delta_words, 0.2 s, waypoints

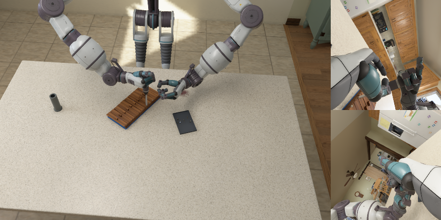R -29 1111 1156, 92 -13 38, 38 -1 -92, 0, tips 86 116 98, 31 47 84, 7 44 74. L -34 1194 1121, -98 -18 -7, -6 -7 100, 1, tips 24 -43 133, 27 -74 136, 9 -55 93. Base. Camera 1376, 1 77 63, 100 -1 0

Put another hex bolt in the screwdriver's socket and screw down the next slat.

R away 1 tipaway 0t497502500i501502497m500502496 L right 0t500500500i500500500m499500500 B500500500
